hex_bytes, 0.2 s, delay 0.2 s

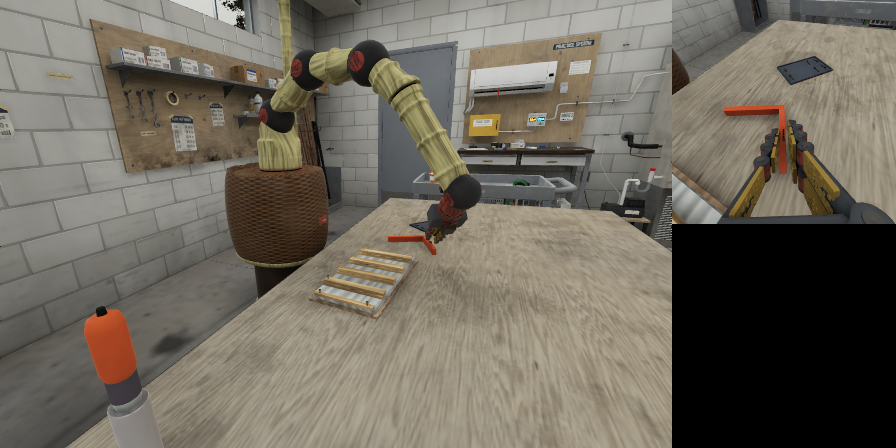R 298 330 912, 2 65 76, 100 -1 -2, 12. Base. Camera 1141, -1 29 96, 100 3 0

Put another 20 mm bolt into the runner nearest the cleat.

7F87FD7FC7F685C815E88800800800
